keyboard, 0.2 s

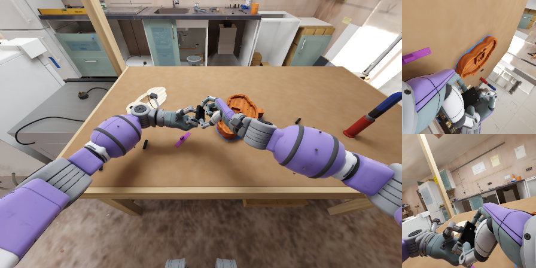R -6 337 379, -85 49 21, 6 -31 95, 30, tips 16 16 107, 16 78 108, 6 44 74, -10 40 66. L 3 334 375, 85 -49 -20, -52 -82 -22, 22, tips 17 -21 106, 17 -72 108, 6 -45 63, -10 -43 56. Base. Head 0 50. Camera 1243, 0 77 64, 100 0 0

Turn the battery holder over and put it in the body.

R> x2 index 0 1 0 middle 0 0 -1 ring 0 0 -1 L> x15
